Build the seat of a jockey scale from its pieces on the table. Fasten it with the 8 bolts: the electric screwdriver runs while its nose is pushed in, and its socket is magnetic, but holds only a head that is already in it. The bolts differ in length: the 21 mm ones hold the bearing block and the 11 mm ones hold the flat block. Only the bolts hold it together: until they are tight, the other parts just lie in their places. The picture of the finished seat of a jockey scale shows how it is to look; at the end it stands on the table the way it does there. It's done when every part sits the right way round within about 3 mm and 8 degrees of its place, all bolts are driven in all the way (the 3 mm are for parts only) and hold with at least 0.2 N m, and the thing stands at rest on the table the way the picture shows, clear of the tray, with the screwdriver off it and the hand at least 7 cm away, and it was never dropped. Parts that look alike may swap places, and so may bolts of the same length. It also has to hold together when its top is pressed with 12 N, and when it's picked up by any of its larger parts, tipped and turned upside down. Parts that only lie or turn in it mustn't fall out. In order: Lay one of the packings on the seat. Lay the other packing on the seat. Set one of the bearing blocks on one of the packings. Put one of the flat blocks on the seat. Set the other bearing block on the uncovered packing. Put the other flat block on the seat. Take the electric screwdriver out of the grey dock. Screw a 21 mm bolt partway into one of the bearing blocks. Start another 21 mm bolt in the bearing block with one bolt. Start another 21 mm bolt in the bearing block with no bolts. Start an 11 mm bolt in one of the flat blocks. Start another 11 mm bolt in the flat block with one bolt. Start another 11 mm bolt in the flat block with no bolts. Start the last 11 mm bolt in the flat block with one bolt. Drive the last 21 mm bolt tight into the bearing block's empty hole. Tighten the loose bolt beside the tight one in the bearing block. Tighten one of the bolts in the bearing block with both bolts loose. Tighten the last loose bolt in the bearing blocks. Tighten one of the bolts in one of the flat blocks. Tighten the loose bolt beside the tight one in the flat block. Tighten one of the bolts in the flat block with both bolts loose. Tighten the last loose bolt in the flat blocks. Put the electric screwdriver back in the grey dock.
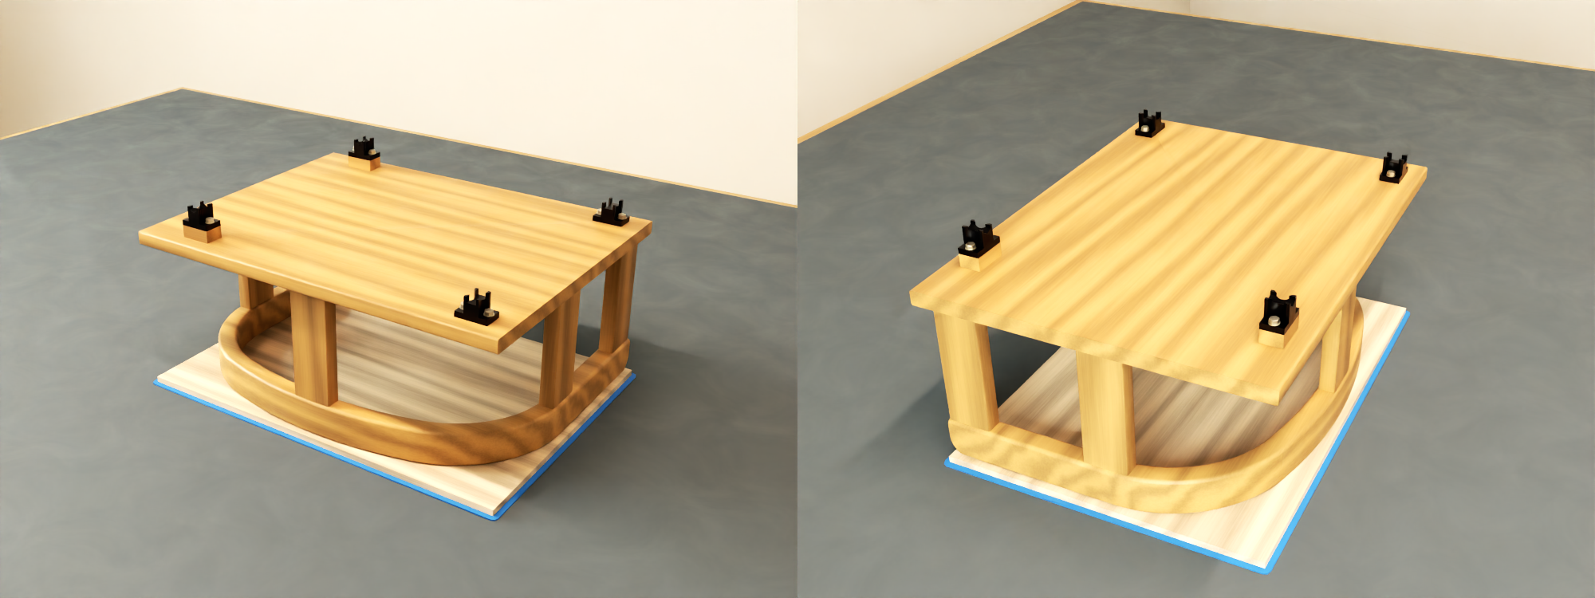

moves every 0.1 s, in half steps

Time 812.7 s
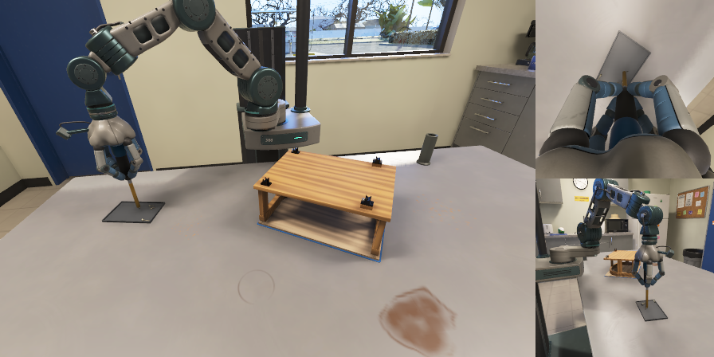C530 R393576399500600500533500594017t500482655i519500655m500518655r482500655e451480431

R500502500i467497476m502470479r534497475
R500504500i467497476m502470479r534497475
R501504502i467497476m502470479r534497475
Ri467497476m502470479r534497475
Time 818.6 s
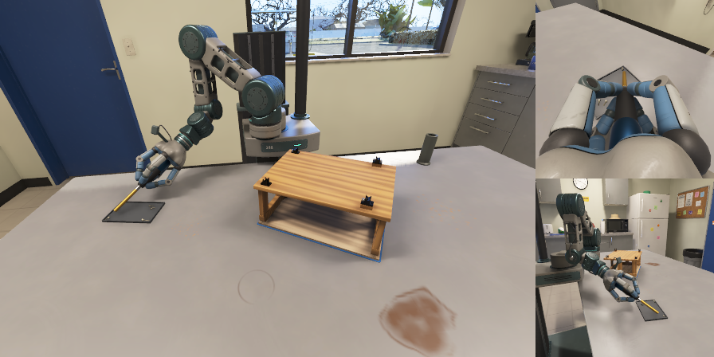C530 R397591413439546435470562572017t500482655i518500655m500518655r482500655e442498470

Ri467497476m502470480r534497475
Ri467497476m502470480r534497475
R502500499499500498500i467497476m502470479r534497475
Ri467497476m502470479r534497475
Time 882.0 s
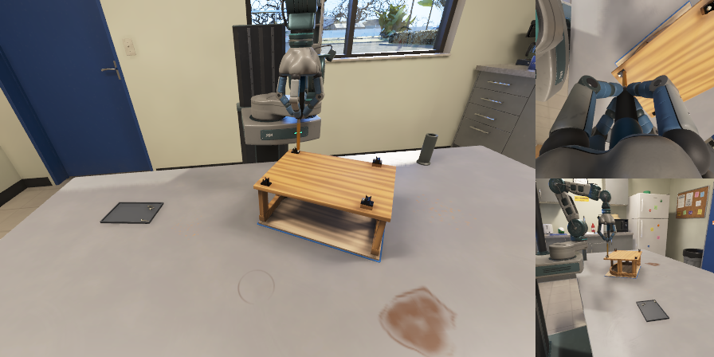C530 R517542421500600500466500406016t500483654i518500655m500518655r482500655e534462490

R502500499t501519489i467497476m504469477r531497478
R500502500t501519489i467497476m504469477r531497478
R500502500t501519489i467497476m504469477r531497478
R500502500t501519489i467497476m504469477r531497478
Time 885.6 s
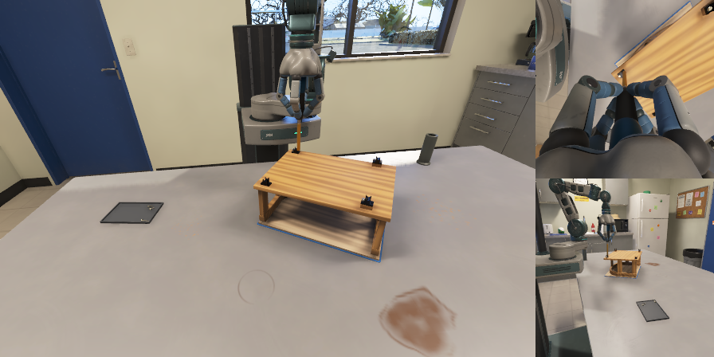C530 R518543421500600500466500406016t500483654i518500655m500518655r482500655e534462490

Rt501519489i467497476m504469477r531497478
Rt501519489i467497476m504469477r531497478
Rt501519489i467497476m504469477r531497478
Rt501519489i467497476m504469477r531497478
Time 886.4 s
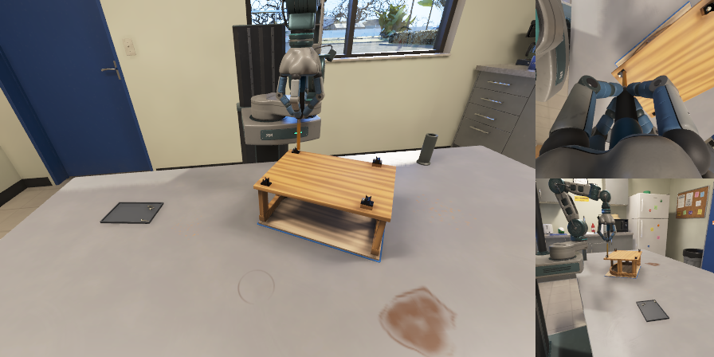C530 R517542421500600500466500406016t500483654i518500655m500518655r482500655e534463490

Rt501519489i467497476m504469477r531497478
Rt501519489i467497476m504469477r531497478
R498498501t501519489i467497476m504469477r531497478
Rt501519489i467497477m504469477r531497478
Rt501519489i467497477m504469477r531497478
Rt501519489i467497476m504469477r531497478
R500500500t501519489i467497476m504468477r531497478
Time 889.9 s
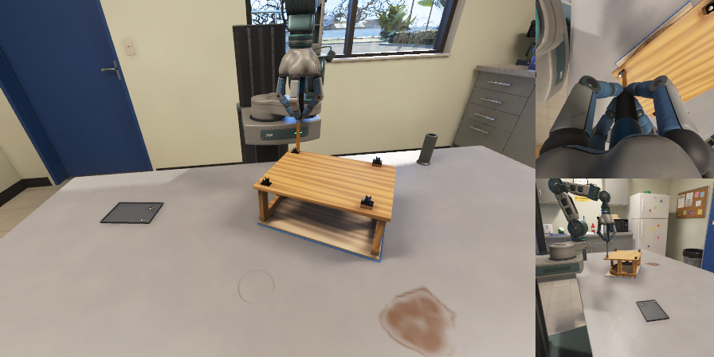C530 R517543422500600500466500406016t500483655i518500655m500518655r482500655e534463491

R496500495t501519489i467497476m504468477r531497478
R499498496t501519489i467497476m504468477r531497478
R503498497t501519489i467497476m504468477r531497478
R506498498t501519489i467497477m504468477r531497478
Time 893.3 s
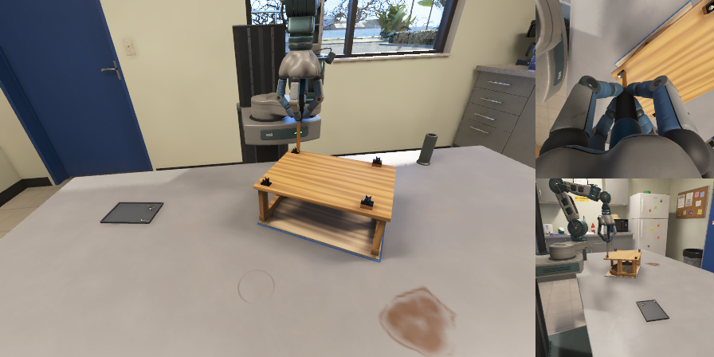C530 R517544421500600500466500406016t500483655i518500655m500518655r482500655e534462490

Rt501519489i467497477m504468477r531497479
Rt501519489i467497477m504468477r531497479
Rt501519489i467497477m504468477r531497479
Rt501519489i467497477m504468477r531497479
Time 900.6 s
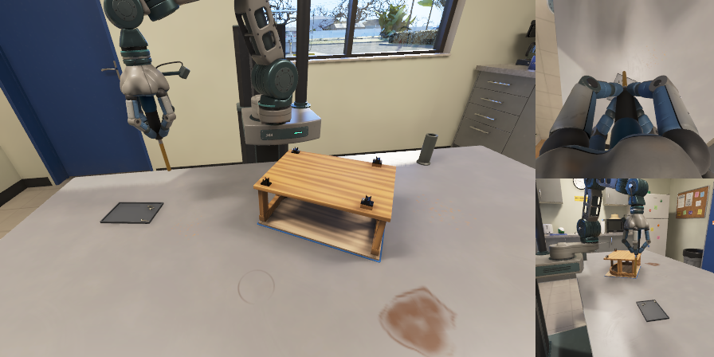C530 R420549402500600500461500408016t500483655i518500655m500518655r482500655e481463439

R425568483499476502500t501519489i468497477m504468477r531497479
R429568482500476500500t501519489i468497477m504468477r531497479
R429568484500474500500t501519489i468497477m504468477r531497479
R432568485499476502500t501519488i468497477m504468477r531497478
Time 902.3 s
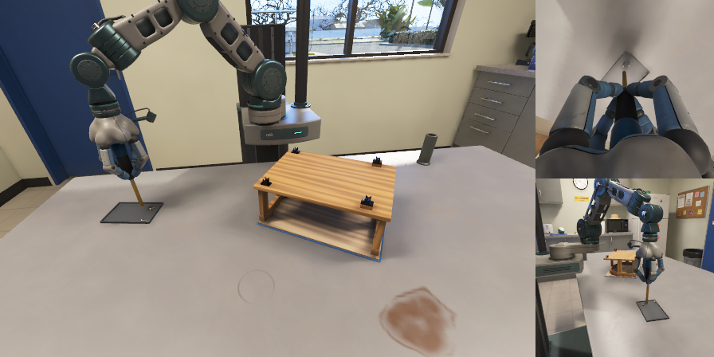C530 R397574397499600500488500401016t500483654i518500655m500518655r482500655e453476429

Rt501519488i468498477m504468477r531497478
Rt501519489i468498477m504468477r531497479
Rt501519489i468498477m504468477r531497479
Rt501519488i468498477m504468477r531497478
Rt501519488i468498477m504468477r531497478
Rt501519488i468498477m504468477r531497478
Rt501519489i468498477m504468477r531497479
Rt501519489i468498477m504468477r531497479
Rt501519488i468498477m504468477r531498478
Rt501519488i468498477m504468477r531498478
Rt501519488i468498477m504468477r531498478
Rt501519489i468498477m504468477r531498479
Rt501519489i468498477m504468477r531498479
Rt501519488i468498477m504468477r531498478
Rt501519488i468498477m504468477r531498478
Rt501519488i468498477m504468477r531498478
Rt501519489i468498477m504468477r531498479
Rt501519489i468498477m504468477r531498479
Rt501519488i468498477m504468477r531498478
Rt501519488i468498477m504468477r531498478
Rt501519488i468498477m504468477r531498478
Rt501519488i468498477m504468477r531498478
Rt501519488i468498477m504468477r531498478
Rt501519488i468498477m504468476r531498478
Rt501519488i468498477m504468476r531498478
Rt501519489i468498477m504468477r531498479
Rt501519488i468498477m504468477r531498478
Rt501519488i468498477m504468477r531498478
Rt501519488i468498477m504468476r531498478
R501498502t501519488i468498477m504468476r531498478
R503498503t501519488i468498477m504468476r531498478
R506500509t501519488i468498477m504468477r531498478
R512504513t501519488i468498477m504468477r531498478
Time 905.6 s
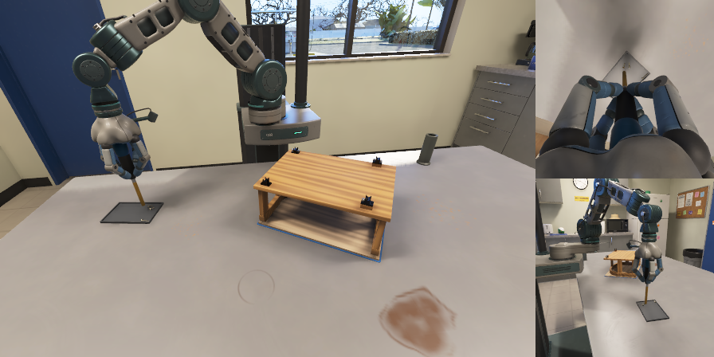C530 R398574398499600500488500401016t500483654i518500655m500518655r482500655e454475429

R515508517t501519488i468498477m504468476r531498478
R509506510t501519488i468498477m504468476r531498478
R503504503t501519488i468498477m504468476r531498478
Rt501519488i468498477m504468476r531498478
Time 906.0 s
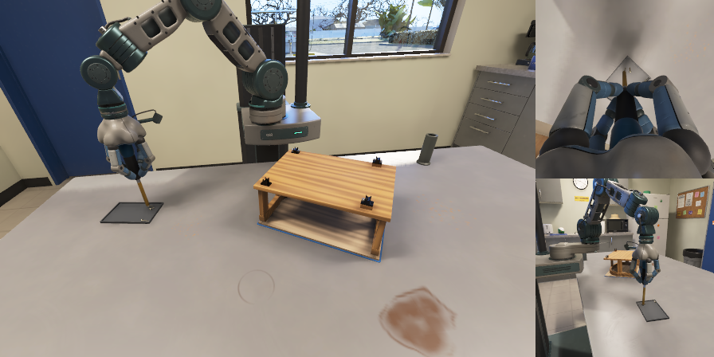C530 R400576400499600500488500401016t500483654i518500655m500518655r482500655e455475430

Rt501519488i468498477m504468476r531498478
Rt501519488i468498477m504468476r531498478
Rt501519488i468498477m504468476r531498478
Rt501519488i468498477m504468476r531498478
R501500502t501519488i468498477m504468476r531498478
R501502502t501519488i468498477m504468476r531498478
R500502500t501519488i468498477m504468476r531498478
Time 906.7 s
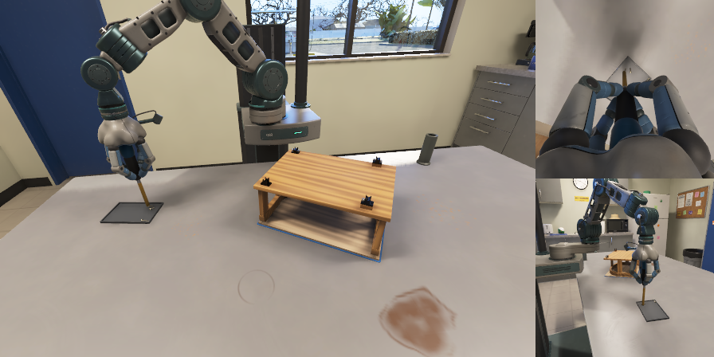C530 R400576400499600500488500401016t500483654i518500655m500518655r482500655e455475430

R500502500t501519488i468498477m504468476r531498478
R500502500t501519488i468498477m504468476r531498478
R500502500t501519488i468498477m504468476r531498478
R500504500t501519488i468498477m504468476r531498478
Rt501519489i468498477m504468477r531498479
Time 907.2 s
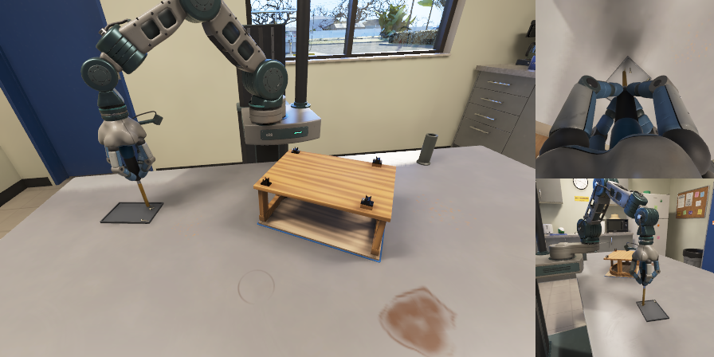C530 R400577400499600500488500401016t500483654i518500655m500518655r482500655e454475430

R502502499t501519489i468498477m504468477r531498479
Rt501519488i468498477m504468476r531498478
Rt501519488i468498477m504468476r531498478
R500502500t501519488i468498477m504468476r531498478
Rt501519488i468498477m504468476r531498478
Rt501519488i468498477m504468476r531498478
Rt501519488i468498477m504468476r531498478
Rt501519488i468498477m504468476r531498478
Rt501519488i468498477m504468476r531498478
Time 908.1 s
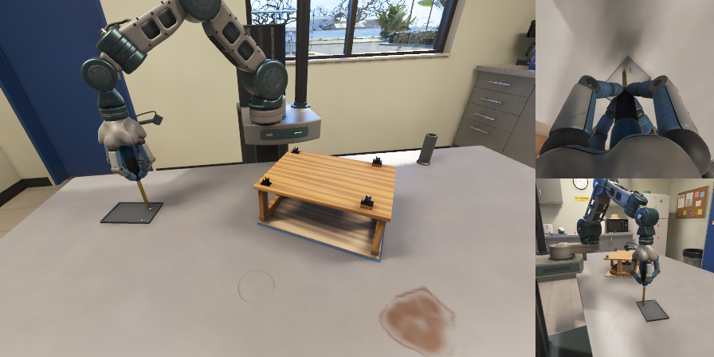C530 R400576400499600500488500401016t500483654i518500655m500518655r482500655e454475430

Rt501519488i468498477m504468476r531498478e489490505
R498502499499510498500t501519488i468498477m504468476r531498478
R491502496499528498500t501519488i468498477m504468476r531498478
R486500494498550501500t501519489i468498477m504468477r531498479
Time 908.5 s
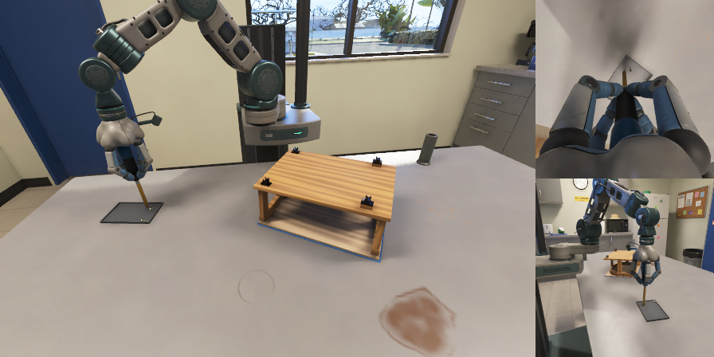C530 R398576400500600500474500404016t500483654i518500655m500518655r482500655e452474430

R481500491498568501500t501519489i468498477m504468477r531498479
R475500490500578500500t501519488i468498477m504468476r531498478
R472500489500582500500t501519488i468498477m504468476r531498478
R474500488498582501500t501519488i468498477m504468476r531498478
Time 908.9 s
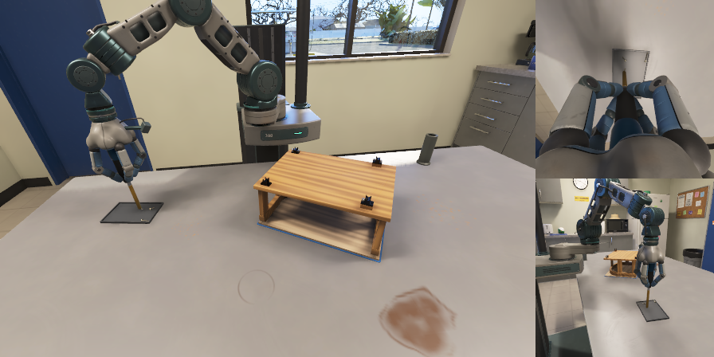C530 R393576397500600500424500435016t500483654i518500655m500518655r482500655e449477429

R475500490498582501500t501519488i468498477m504468476r531498478
R477500492500582500500t501519488i468498477m504468476r531498478
R476500490500582500500t501519488i468498477m504468476r531498478
R476500490501582502500t501519488i468498477m504468476r531498478
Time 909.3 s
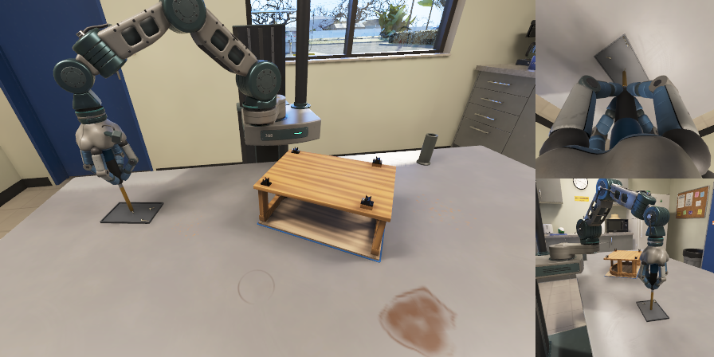C530 R388576395500600500400500491016t500483654i518500655m500518655r482500655e445481427

R475500490499582502500t501519488i468498477m504468476r531498478
R476500488498582501500t501519488i468498477m504468476r531498478
R476502490500582500500t501519488i468498477m504468476r531498478
R476500490501582502500t501519488i468498477m504468476r531498478
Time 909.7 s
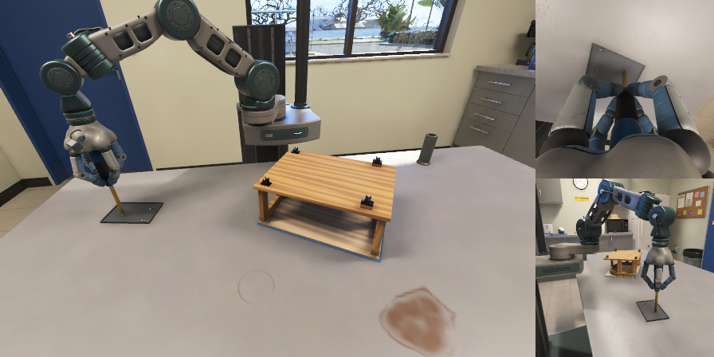C530 R383576393500600501414500551016t500483654i518500655m500518655r482500655e441485426

R479500491499582502500t501519489i468498477m504468477r531498478
R478500489499582502500t501519489i468498477m504468477r531498478
R480500489500582500500t501519488i468498477m504468476r531498478
R480502487500576500500t501519488i468498477m504468476r531498478
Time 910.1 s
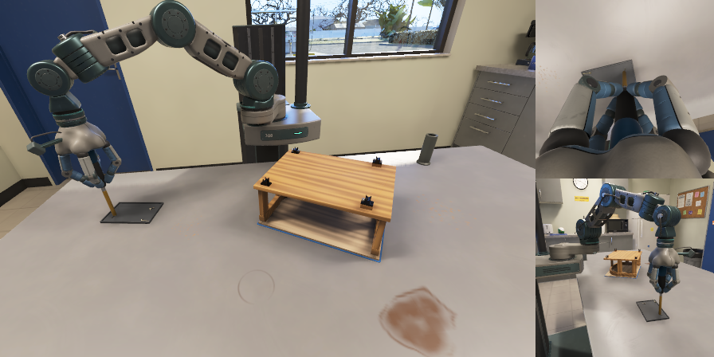C530 R378576391500600501459499591016t500483654i518500655m500518655r482500655e438488424

R480502489498568501500t501519488i468498477m504468476r531498478
R485502490499546502500t501519488i468498477m504468476r531498478
R489500491501520502500t501519489i468498477m504468477r531498478
R494496491t501519489i468498477m504468477r531498478
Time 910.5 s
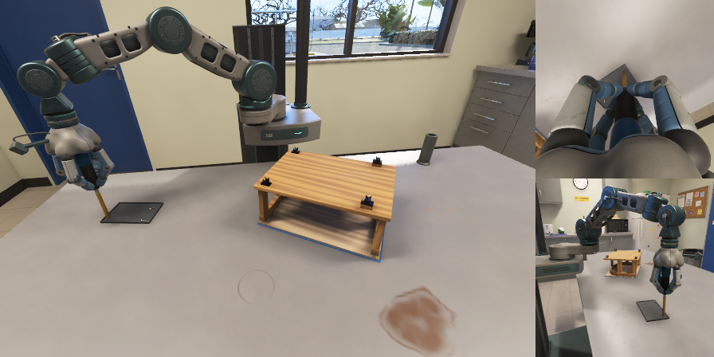C530 R375576389500600501486499599016t500483654i518500655m500518655r482500655e435492423

R494492493t501519488i468498477m504468476r531498478
R495486497t501519488i468498477m504468476r531498478
R498484499t501519488i468498477m504468476r531498478
R502488501496500501500t501519488i468498477m504468476r531498478
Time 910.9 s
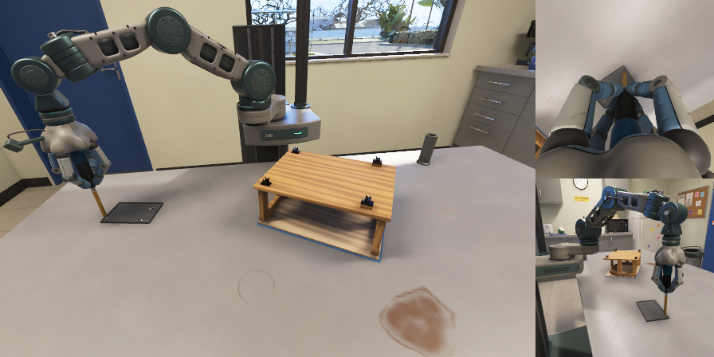C530 R374574388499600500485500599016t500483654i518500655m500518655r482500655e435492423

R508494506495502504500t501519489i468498477m504468477r531498478
R517496518489504511500t501519489i468498477m504468477r531498478
R526498528479504520500t501519488i468498477m504468476r531498478
R535498536471506524500t501519488i468498477m504468476r531498478e583450546
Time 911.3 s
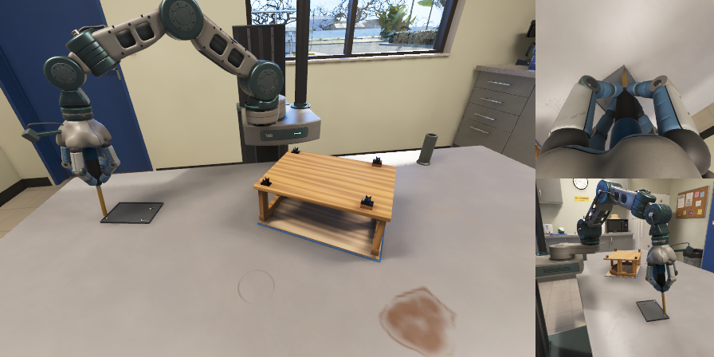C530 R378574392488599488488510599016t500483654i518500655m500518655r482500655e443484428

R536502540469508525500t501519488i468498477m504468476r531498478
R535508538472508526500t501519489i468498477m504468477r531498478
R535514536471506524500t501519489i468498477m504468477r531498478
R534516534469504525500t501519488i468498477m504468476r531498478
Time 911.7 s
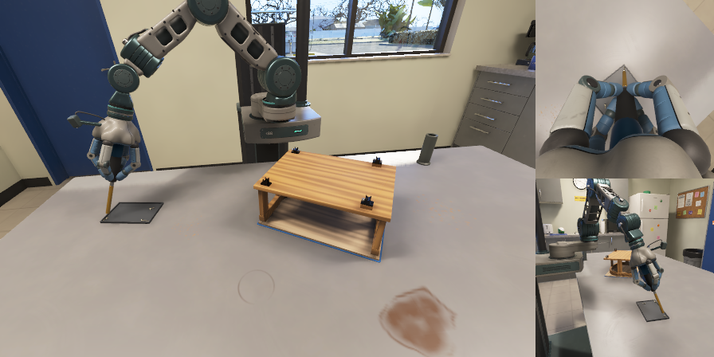C530 R385576399469590468489530595016t500483654i518500655m500518655r482500655e459477438

R533520537469504525500t501519488i468498477m504468476r531498478
R530524535469502525500t501519488i468498477m504468476r531498478
R530528533469500525500t501519488i468498477m504468476r531498478
R529532531472500526500t501519489i468498477m504468477r531498478
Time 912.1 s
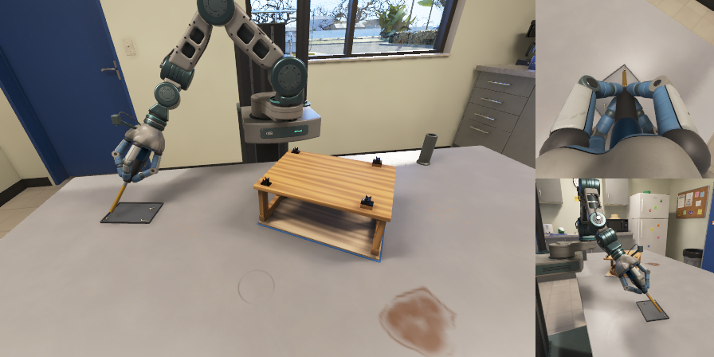C530 R392582406453572450482548586016t500483654i518500655m500518655r482500655e463477449

R527532530472500526500t501519489i468498477m504468477r531498478
R521534525471500524500i468498477m504468476r531498478
R516538522471500524500t501519488i468498477m504468476r531498478e449590566
R511534518476500519500t501519488i468498477m503468476r531498478
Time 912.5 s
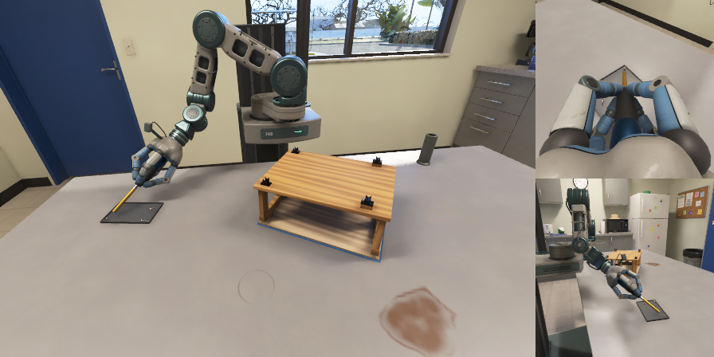C530 R396590411441551438473560575016t500483654i518500655m500518655r482500655e455491462

R505524511485500512500i468498477m503468476r531498478e471562537
R504510505t501519489i468498477m503468477r531498478
R500504500t501519489i468498477m503468477r531498478
Ri468498477m503468476r531498478
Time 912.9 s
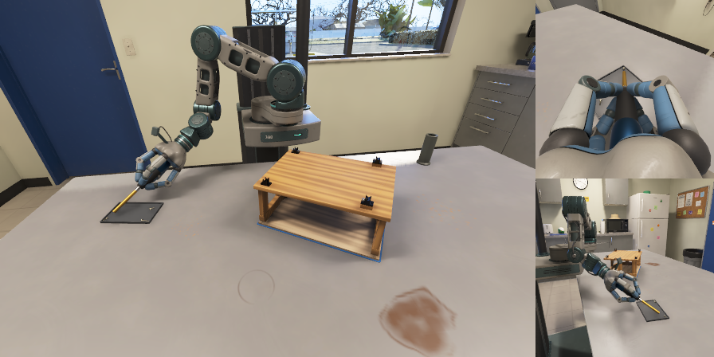C530 R396591412439546435470562572016t500483654i518500655m500518655r482500655e452499467

R502502499500500500500i468498477m503468476r531498478
Ri468498477m503468476r531498478
Ri468498477m503468476r531498478
Ri468498477m503468476r531498478
Ri468498477m503468476r531498478
Ri468498477m503468476r531498478
Ri468498477m503468476r531498478
Ri468498477m503468476r531498478
Ri468498477m503468476r531498478
Ri468498477m503468476r531498478
Ri468498477m503468476r531498478
Ri468498477m503468476r531498478
Ri468498477m503468476r531498478
Ri468498477m503468476r531498478
Ri468498477m503468476r531498478
Ri468498477m503468476r531498478
Ri468498477m503468476r531498478
Ri468498477m503468476r531498478
Ri468498477m503468476r531498478
Ri468498477m503468476r531498478
Ri468498477m503468476r531498478
Ri468498477m503468476r531498478
Ri468498477m503468476r531498478
Ri468498477m503468476r531498478
Ri468498477m503468476r531498478
Ri468498477m503468476r531498478
Ri468498477m503468476r531498478
Ri468498477m503468476r531498478
Ri468498477m503468476r531498478
Ri468498477m503468476r531498478
Ri468498477m503468476r531498478
Ri468498477m503468476r531498478
Ri468498477m503468476r531498478
Rt501519489i468498477m503468476r531498478
Rt501519489i468498477m503468476r531498478
Rt501519489i468498477m503468476r531498478
Rt501519489i468498477m503468476r531498478
Rt501519489i468498477m503468476r531498478
Rt501519489i468498477m503468476r531498478
Rt501519489i468498477m503468476r531498478
Rt501519489i468498477m503468476r531498478
Rt501519489i468498477m503468476r531498478
Rt501519489i468498477m503468476r531498478
R498500499t501519489i468498477m503468476r531498478
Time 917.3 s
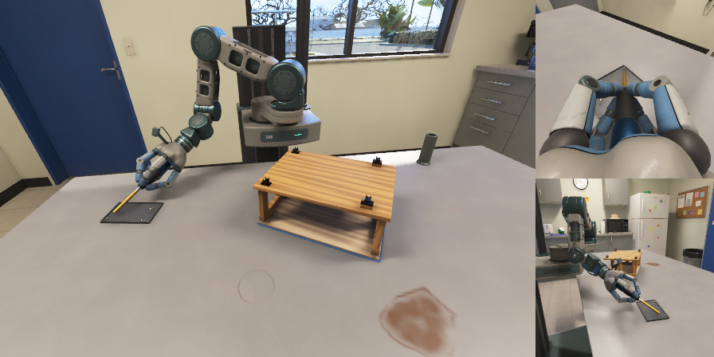C530 R397592412439546435470562572016t500483654i518500655m500518655r482500655e452500467

R495502495t501519489i468498477m503468476r531498478
R492504494t501519489i468498477m503468476r531498478
R492504494t501519489i468498477m503468476r531498478
R493504496t501519489i468498477m503468476r531498478
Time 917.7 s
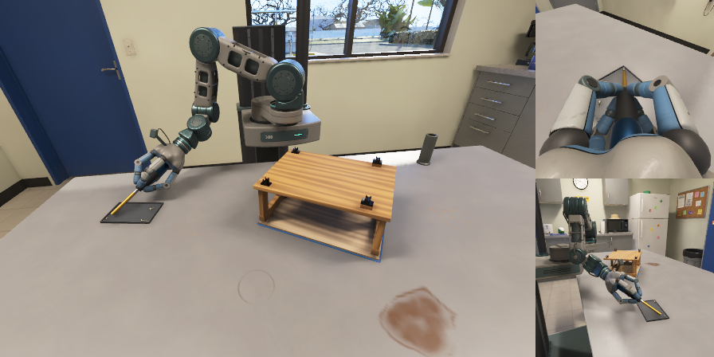C530 R395593410439546435470562572016t500483654i518500655m500518655r482500655e450501465

R495502495t501519489i468498477m503468476r531498478
R496500495t501519489i468498477m503468476r531498478
R497500497t501519489i468498477m503468476r531498478
Rt501519489i468498477m503468476r531498478
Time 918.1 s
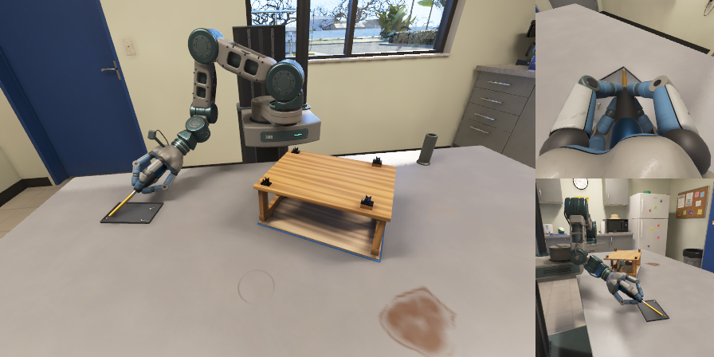C530 R394593409439546435470562572016t500483654i518500655m500518655r482500655e450501464

Rt501519489i468498477m503468476r531498478
Rt501519489i468498477m503468476r531498478
Rt501519489i468498477m503468476r531498478
Rt501519489i468498477m503468476r531498478
R499500498t501519489i468498477m503468476r531498478
R499500496t501519489i468498477m503468476r531498478
R496502495t501519489i468498477m503468476r531498478
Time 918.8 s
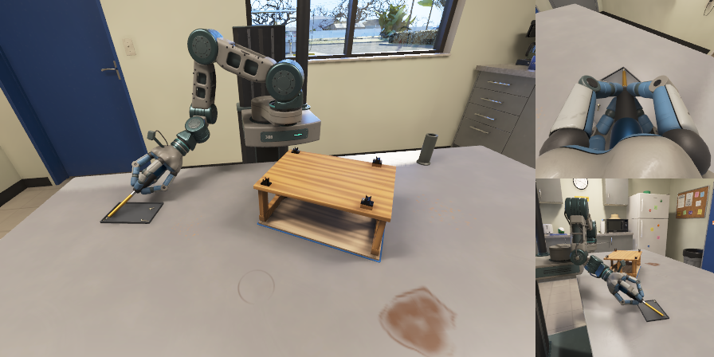C530 R394593409439545435470562572016t500483654i518500655m500518655r482500655e449501464

R496502495t501519489i468498477m503468476r531498478
R496502495t501519489i468498477m503468476r531498478
R497502497t501519489i468498477m503468476r531498478
R497500497t501519489i468498477m503468476r531498478
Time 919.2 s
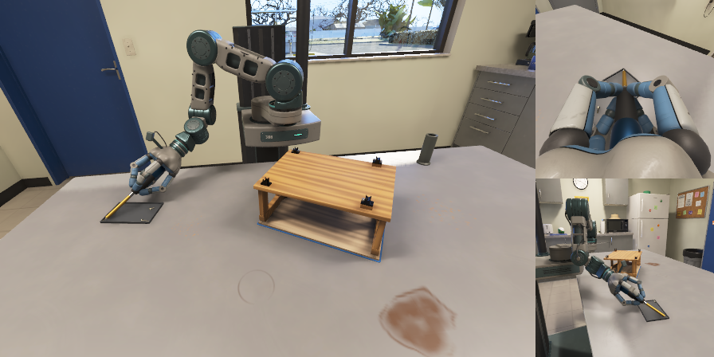C530 R393594408439545435469562572016t500483654i518500655m500518655r482500655e449502463

R498500494t501519489i468498477m503468476r531498478
R498500492t501519489i468498477m503468476r531498478
R498500492t501519489i468498477m503468476r531498478
Rt501519489i468498477m503468476r531498478
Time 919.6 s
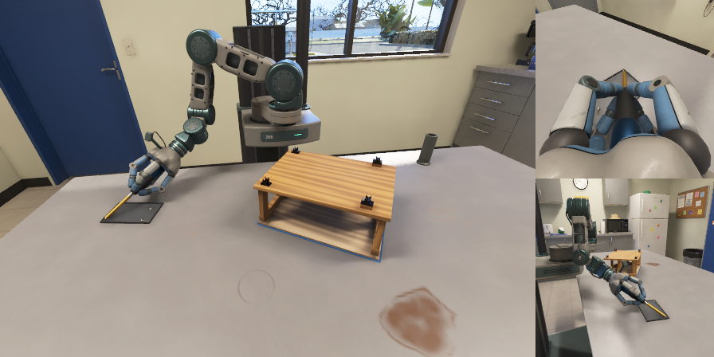C530 R392594407438545436470562572016t500483654i518500655m500518655r482500655e448502462

Rt501519489i468498477m503468476r531498478
Rt501519489i468498477m503468476r531498478
Rt501519489i468498477m503468476r531498478
Rt501519489i468498477m503468476r531498478
R497502497502498499500t501519489i468498477m503468476r531498478
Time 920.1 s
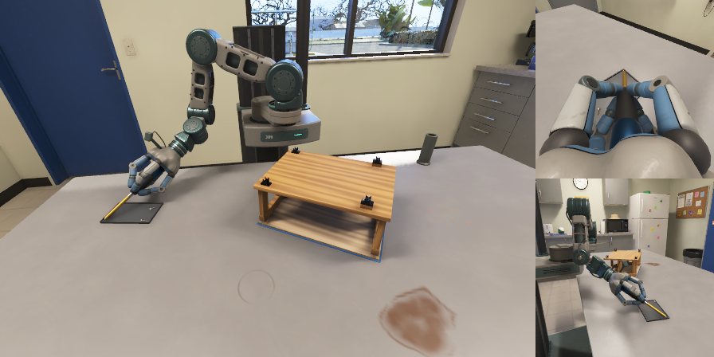C530 R392593407438545436470562572016t500483654i518500655m500518655r482500655e448502462

R497502497509492510500t501519489i468498477m503468476r531498478
R499502496518486520500t501519489i468498477m503468476r531498478
R499500496523484525500t501519489i468498477m503468476r531498478
R499500496523482525500t501519489i468498477m503468476r531498478
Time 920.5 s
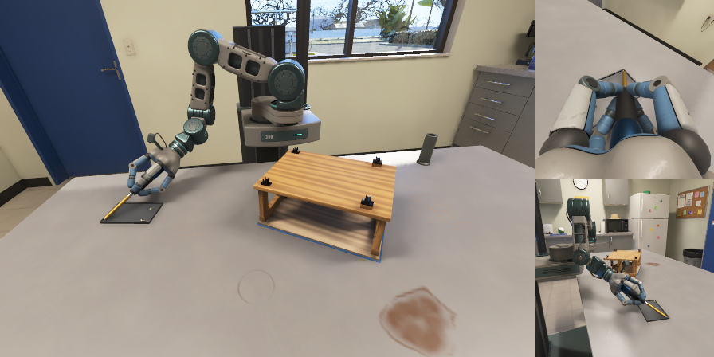C530 R392594407438545436457549576016t500483654i518500655m500518655r482500655e450502462

R499502496523482525500t501519489i468498477m503468476r531498478
R498502494523482525500t501519489i468498477m503468476r531498478
R499502496523482525500t501519489i468498477m503468476r531498478
R499502496523482525500t501519489i468498477m503468476r531498478e499504498
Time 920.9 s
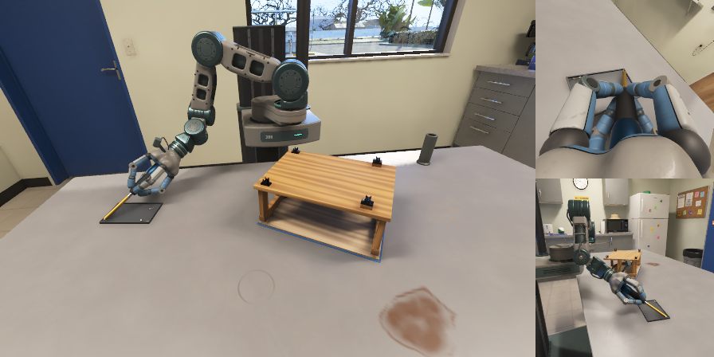C530 R392594407438544435440527576016t500483654i518500655m500518655r482500655e452503462

R499502496523482525500t501519489i468498477m503468476r531498478
R499500496523482525500t501519489i468498477m503468476r531498478e494502500
R499500498523482525500t501519489i468498477m503468476r531498478
R497502497523482525500t501519489i468498477m503468476r531498478
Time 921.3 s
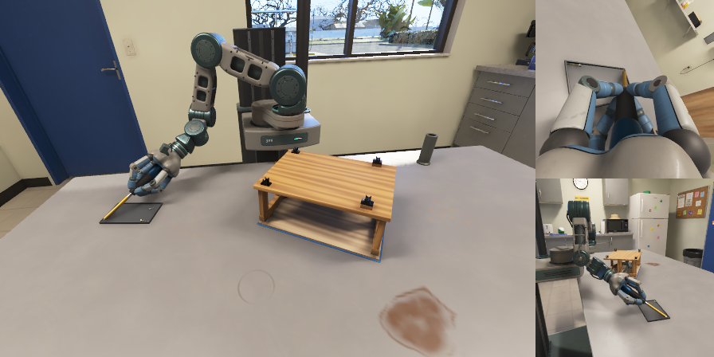C530 R392594407437543435429502570016t500483654i518500655m500518655r482500655e452504462

R501500496525482524500t501519489i468498477m503468476r531498478e498502501
R501500496525482524500t501519489i468498477m503468476r531498478
R501502496523482525500t501519489i468498477m503468476r531498478e496504501
R501502498523482525500t501519489i468498477m503468476r531498478
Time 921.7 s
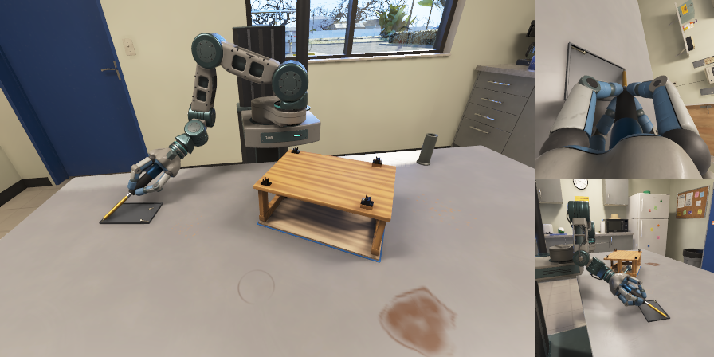C530 R392594407437542435423475559016t500483654i518500655m500518655r482500655e452505462

R499502498523482525500t501519489i468498477m503468476r531498478e492502502
R500502500523482525500t501519489i468498477m503468476r531498478
R499502498523482523500t501519489i468498477m503468476r531498478e495502504
R499500498523482523500t501519489i468498477m503468476r531498478
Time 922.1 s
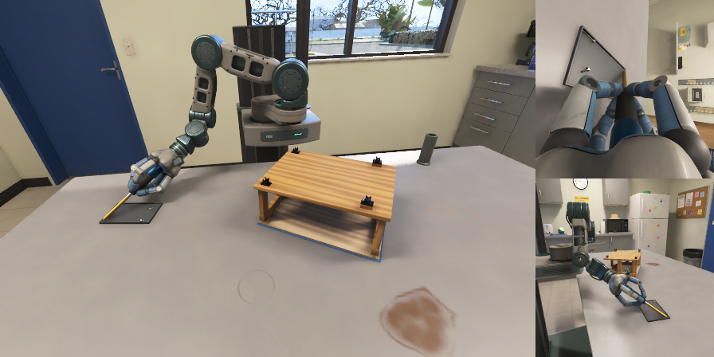C530 R392594407437542434424452543016t500483654i518500655m500518655r482500655e451505463

R499500498523482525500t501519489i468498477m503468476r531498478e492500500
R501500498523484523500t501519489i468498477m503468476r531498478
R499498496514490513500t501519489i468498477m503468476r531498478
R499496496505494503500t501519489i468498477m503468476r531498478
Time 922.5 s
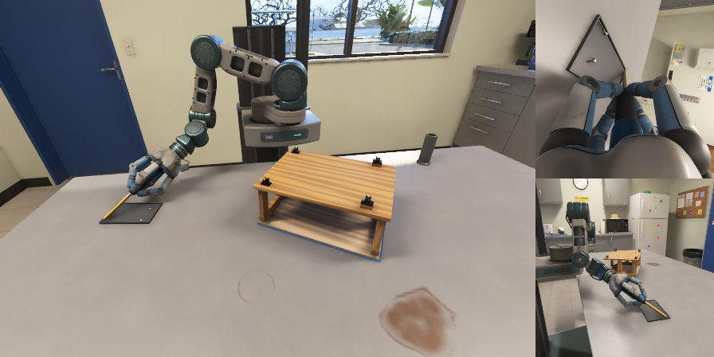C530 R392594407437541434429435527016t500483654i518500655m500518655r482500655e451505463

R499496496t501519489i469498477m503468476r531498478
R499494496t501519489i469498477m503468476r531498478
R501494496t501519489i469498477m503468476r531498478
R501494496t501519489i469498478m503468477r532498478
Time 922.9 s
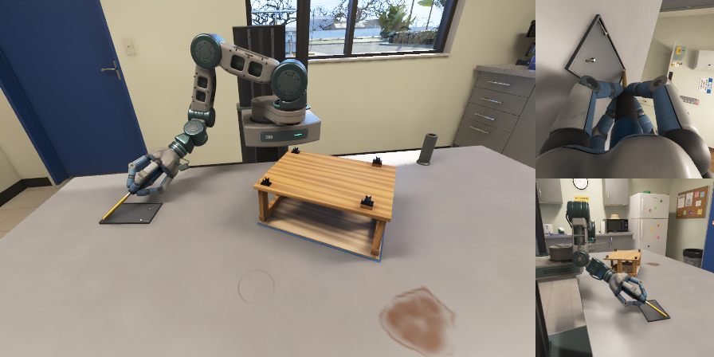C530 R392593406438542434429435526016t500483654i518500655m500518655r482500655e451504463

R501494498t501519489i469498478m503468477r532498478
R502494499t501519489i469498478m503468477r532498478
R502494501t501519489i469498478m503468477r531498478
R504494505t501519489i469498478m503468477r531498478
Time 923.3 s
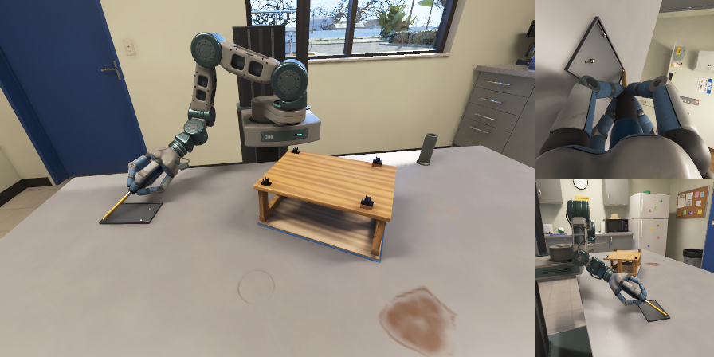C530 R392592406438542434428435526016t500483654i518500655m500518655r482500655e452504463

R506494509t501519489i468498477m503468476r531498478e494496510
R507494511t501519489i469498477m503468476r531498478
R504488505503500497500t501519489i469498478m503468477r531498478
R500478500509500494500t501519489i469498478m503468477r531498478
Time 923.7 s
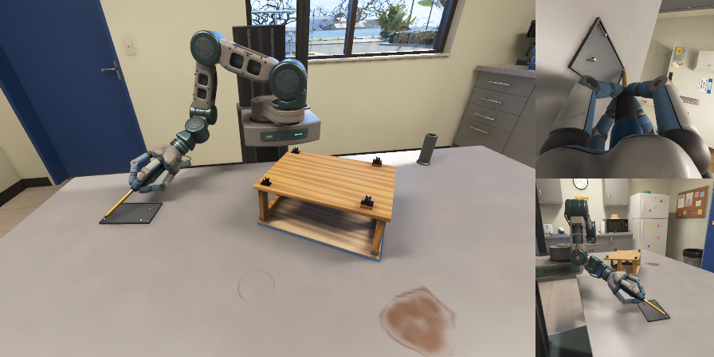C530 R393591408439543434428436525016t500483654i518500655m500518655r482500655e451501464

R494460493517500485500t501519489i469498478m503468477r531498478
R489446489525500479500t501519489i469498478m503468477r531498478
R482446486530500473500t501519489i469498478m503468477r531498478
R473452485532500473500t501519489i469498478m503468477r531498478
